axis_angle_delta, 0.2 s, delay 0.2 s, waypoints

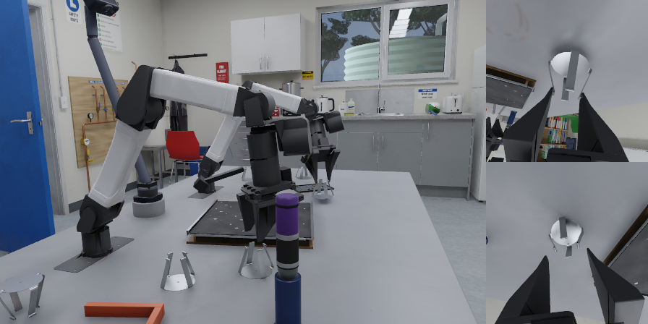R 448 -286 88, 9 7 -99, -66 75 0, 60. L 508 277 75, 27 -48 -84, 88 47 2, 43. Camera 672 -941 344, -34 93 -16, 94 34 -3

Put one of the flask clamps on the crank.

right position: 0.0 -0.1 0.0; rotation: -0.07 0.47 -0.88 0.2
left position: -0.2 -0.1 1.2; rotation: 0.07 -1.00 0.00 0.2; gripper: 3.3
